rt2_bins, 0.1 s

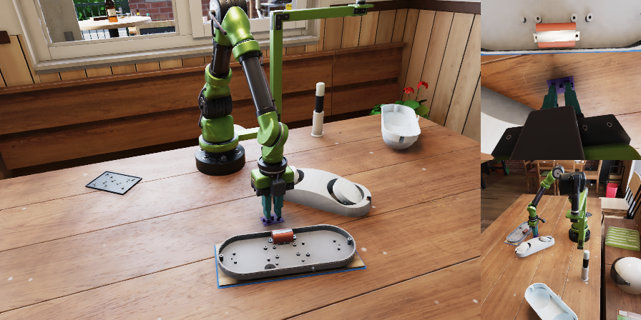R 342 51 28, 0 0 -100, -1 -100 0, 18. Camera 967 -203 556, -84 24 -49, 30 95 -5

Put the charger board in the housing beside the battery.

0 128 128 127 128 128 128 214
